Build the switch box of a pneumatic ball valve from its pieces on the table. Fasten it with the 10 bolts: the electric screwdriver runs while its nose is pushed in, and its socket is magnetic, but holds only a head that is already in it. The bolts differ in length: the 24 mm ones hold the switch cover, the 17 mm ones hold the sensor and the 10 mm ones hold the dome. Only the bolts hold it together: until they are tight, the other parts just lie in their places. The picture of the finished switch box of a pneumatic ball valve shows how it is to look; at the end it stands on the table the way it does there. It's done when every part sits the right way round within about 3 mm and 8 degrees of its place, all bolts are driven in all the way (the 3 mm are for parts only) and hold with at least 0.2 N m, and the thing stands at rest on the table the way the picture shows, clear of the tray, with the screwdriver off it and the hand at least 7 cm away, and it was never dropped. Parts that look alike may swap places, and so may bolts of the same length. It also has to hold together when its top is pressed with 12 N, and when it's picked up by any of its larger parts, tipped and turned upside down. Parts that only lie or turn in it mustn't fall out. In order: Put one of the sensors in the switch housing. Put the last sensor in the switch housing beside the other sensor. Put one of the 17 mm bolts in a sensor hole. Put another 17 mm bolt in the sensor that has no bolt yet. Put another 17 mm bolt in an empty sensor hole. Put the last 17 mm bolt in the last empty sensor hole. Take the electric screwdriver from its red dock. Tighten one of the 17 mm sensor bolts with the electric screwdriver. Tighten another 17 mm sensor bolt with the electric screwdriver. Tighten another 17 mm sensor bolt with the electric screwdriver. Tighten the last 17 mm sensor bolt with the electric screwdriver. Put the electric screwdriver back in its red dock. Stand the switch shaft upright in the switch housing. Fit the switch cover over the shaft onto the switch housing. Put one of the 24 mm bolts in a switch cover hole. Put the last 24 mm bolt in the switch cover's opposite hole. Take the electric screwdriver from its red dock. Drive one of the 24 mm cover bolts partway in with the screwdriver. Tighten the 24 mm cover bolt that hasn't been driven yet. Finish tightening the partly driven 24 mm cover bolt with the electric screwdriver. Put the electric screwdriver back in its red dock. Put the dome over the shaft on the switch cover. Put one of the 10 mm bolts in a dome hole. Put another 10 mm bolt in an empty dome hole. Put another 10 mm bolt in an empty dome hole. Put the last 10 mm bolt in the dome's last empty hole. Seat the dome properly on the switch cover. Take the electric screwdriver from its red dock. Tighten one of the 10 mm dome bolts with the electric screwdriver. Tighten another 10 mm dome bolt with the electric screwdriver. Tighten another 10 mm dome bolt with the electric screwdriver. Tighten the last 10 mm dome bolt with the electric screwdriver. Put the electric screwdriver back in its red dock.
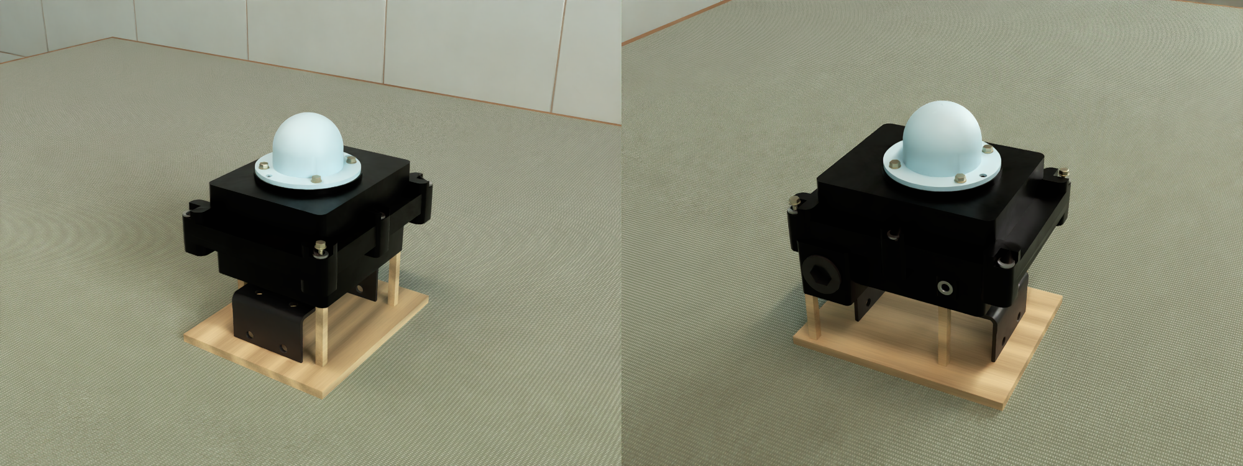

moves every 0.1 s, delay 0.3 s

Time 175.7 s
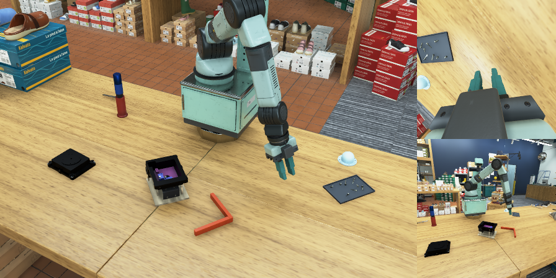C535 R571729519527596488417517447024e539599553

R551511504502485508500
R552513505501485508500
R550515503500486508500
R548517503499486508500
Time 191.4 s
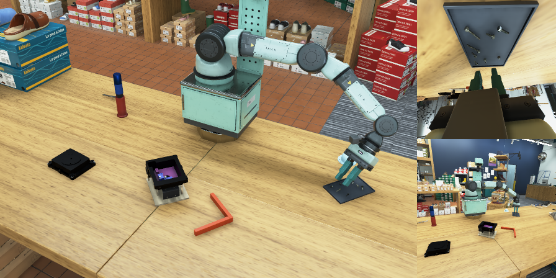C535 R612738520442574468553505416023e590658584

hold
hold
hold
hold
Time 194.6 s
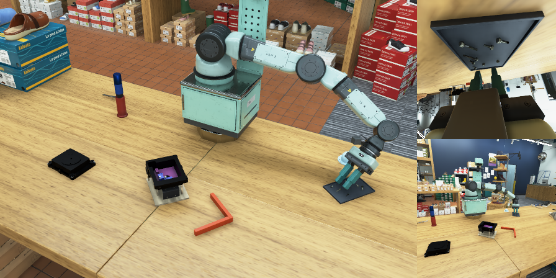C535 R612740520438569462553501415023e589664585

R498508501500501499500
R500506501
R500504500
R499503499
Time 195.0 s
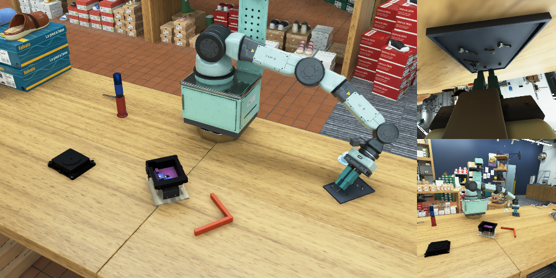C535 R611743520437568464550500413011e589666584

hold
hold
hold
hold
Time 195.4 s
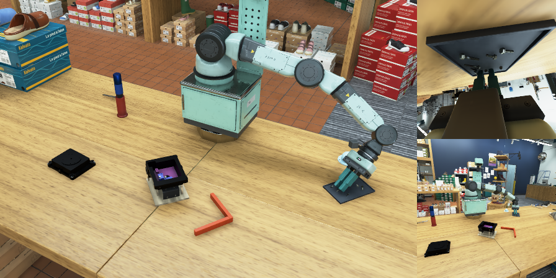C535 R611744520437569464550500413011e588667584

hold
hold
hold
hold
R500502500500500500488
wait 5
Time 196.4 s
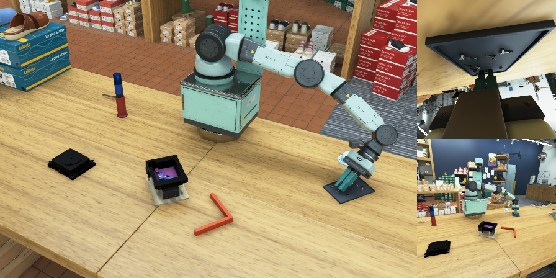C535 R611744520437569464550500413006e588668584

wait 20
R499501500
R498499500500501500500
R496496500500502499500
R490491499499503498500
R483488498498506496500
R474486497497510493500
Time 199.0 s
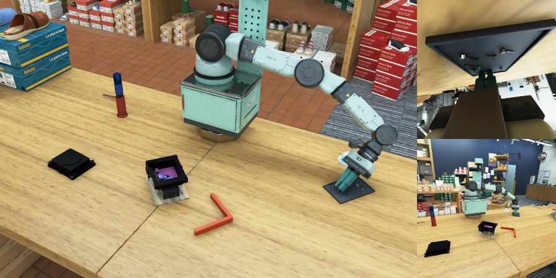C535 R610744520437569464549500413006e589666584

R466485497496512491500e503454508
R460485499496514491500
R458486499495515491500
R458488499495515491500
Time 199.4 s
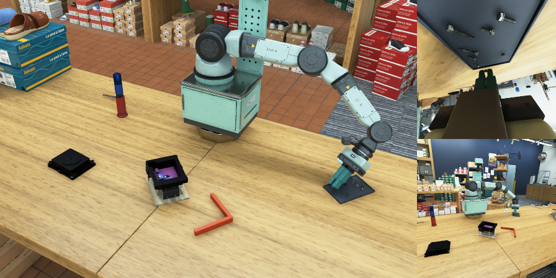C535 R602739519439573468539493408006e591648587

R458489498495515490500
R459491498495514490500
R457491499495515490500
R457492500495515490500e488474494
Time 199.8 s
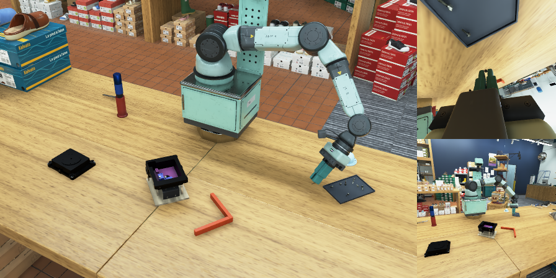C535 R584734519444579476517482403007e588632587

R458493500495514490500
R458495499495514490500
R457495498494514490500
R459495499494514490500
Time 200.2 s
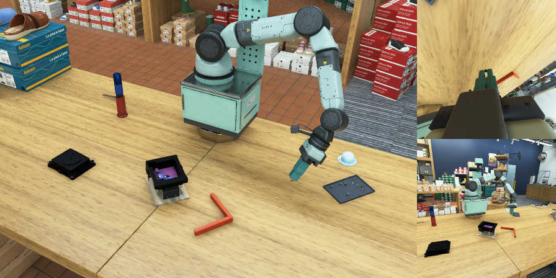C535 R565730518452585481491473404006e583619584

R460495500494514490500
R460494500494513490500
R460493500494513489500
R461493500493514489500
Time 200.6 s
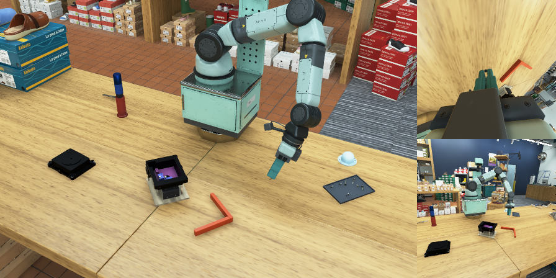C535 R547728518461591482467469411006e573609577

R461494500493513489500
R462494501493512489500
R462494501493513489500
R462495501493513489500
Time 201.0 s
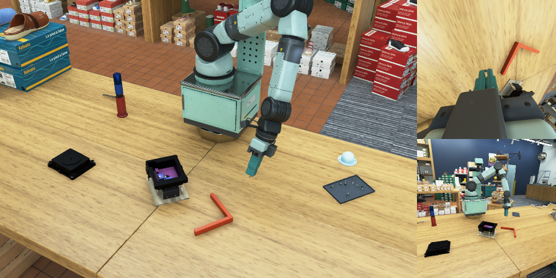C535 R530725518472594480445467423006e557598567

R462495501493513489500
R464495501493512489500
R463495500492512489500
R463496500492512488500
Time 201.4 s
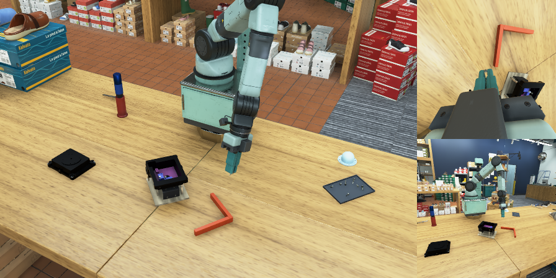C535 R515723518482595475429470437006e537591560

R464497500492512489500
R464498500491513489500
R465499501491512489500
R465500502491512489500
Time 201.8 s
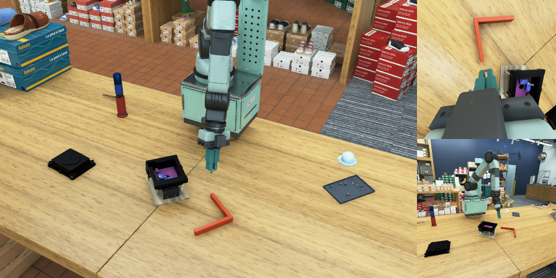C535 R498721518494593465413478456006e500587557

R466501502491512489500
R466502501491512489500
R468504501491510491500e445517521
R475506501493508493500
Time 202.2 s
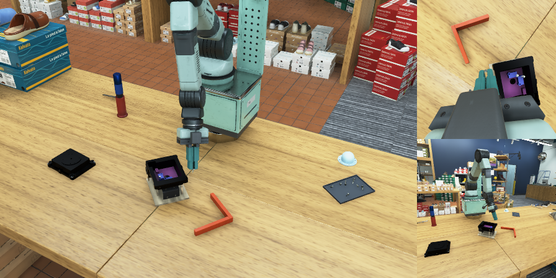C535 R485721519500589455405486473006e479588560

R482508501495506495500
R490510500497504497500
R496510500498502499500
R499508501
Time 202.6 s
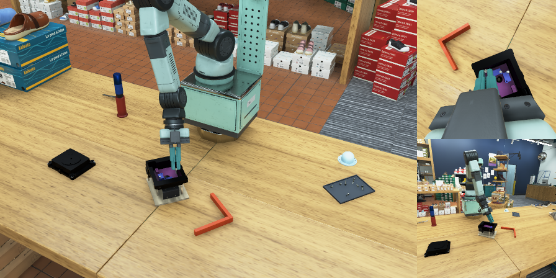C535 R471723519504582443400498490006e454597569

R500505501
R500503500
hold
hold
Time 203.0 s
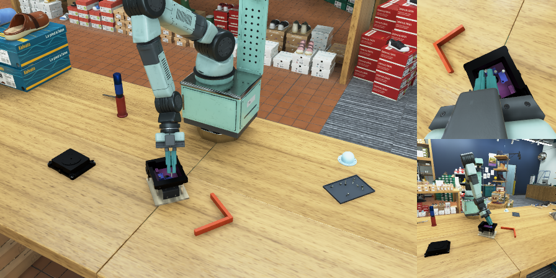C535 R469726519504580441400500493006e451600568

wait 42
R500501500
R500502500
R500502500
hold
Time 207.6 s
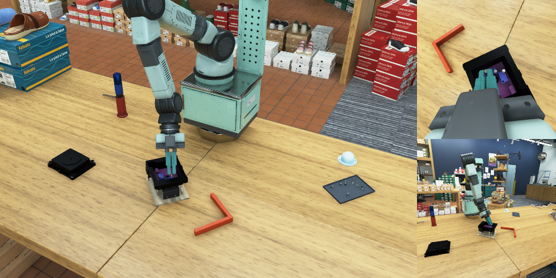C535 R469727519504581441400500493006e451601567

R500501500
hold
R500501500
hold
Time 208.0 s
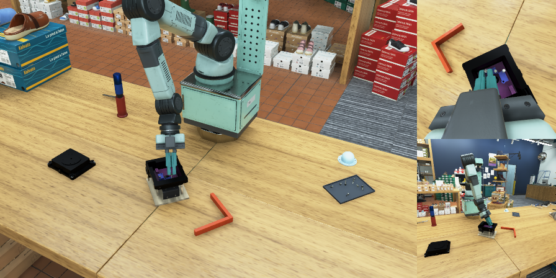C535 R469728519504581441400500493006e451601567

R500501500
hold
R500502500
R500503500
R500504500
R500504500
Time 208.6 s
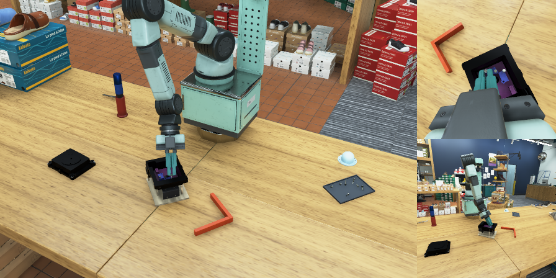C535 R469728519504581441400500493006e451602567

hold
hold
hold
hold
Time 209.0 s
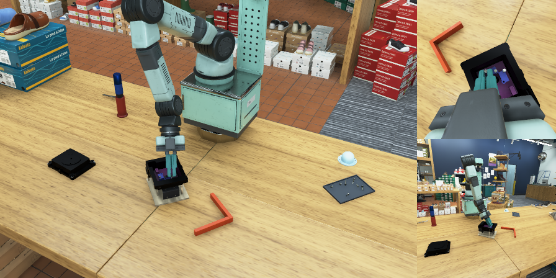C535 R469730519504581441400500493006e450603566

hold
hold
hold
hold
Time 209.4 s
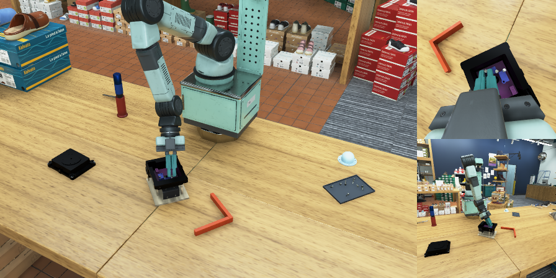C535 R469730519504581441400500493006e450603566

hold
hold
hold
hold
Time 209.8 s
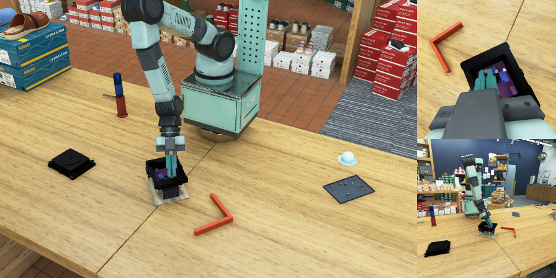C535 R469730519504581441400500493006e450603566

hold
hold
hold
hold
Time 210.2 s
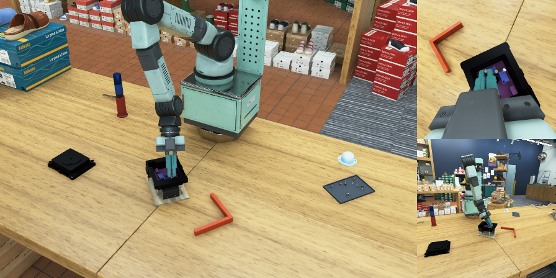C535 R469730519504581441400500493006e450603566

hold
hold
hold
hold
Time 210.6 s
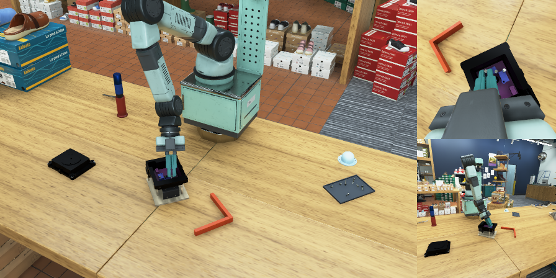C535 R469730519504581441400500493006e450603566

hold
hold
hold
hold
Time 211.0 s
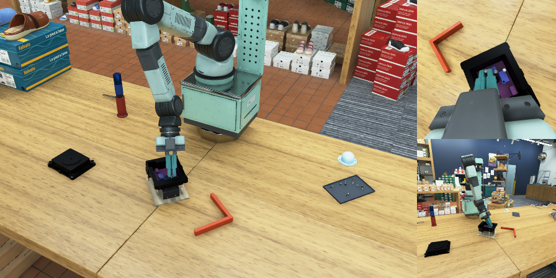C535 R469730519504581441400500493006e450603566

hold
hold
hold
hold
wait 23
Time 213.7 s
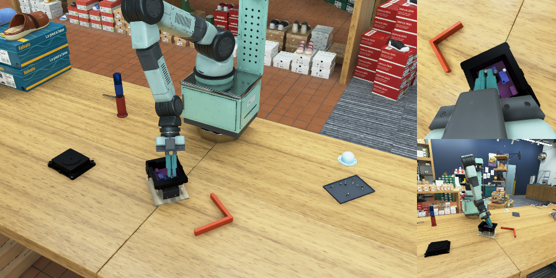C535 R469730519504581441400500493006e450603566

hold
hold
hold
hold
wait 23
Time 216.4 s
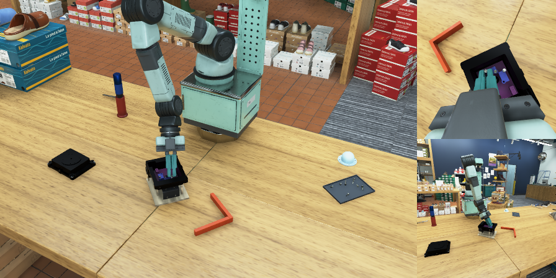C535 R469730519504581441400500493006e450603566

hold
hold
hold
hold
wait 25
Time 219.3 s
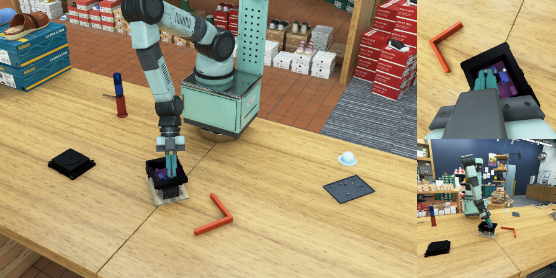C535 R469730519504581441400500493006e450603566

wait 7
R500500500500500500514
R500500500500500500504
hold
hold
R500499500
R500497500
R500495500
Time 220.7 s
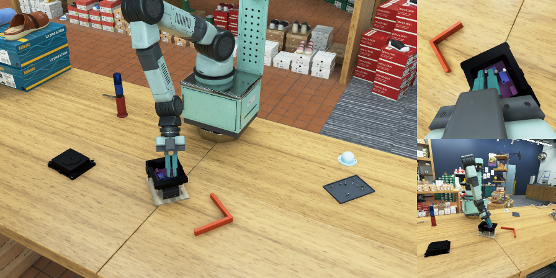C535 R469730519504581441400500493010e450603566

R501491500
R502487500
R502483500
R505482500501500500500
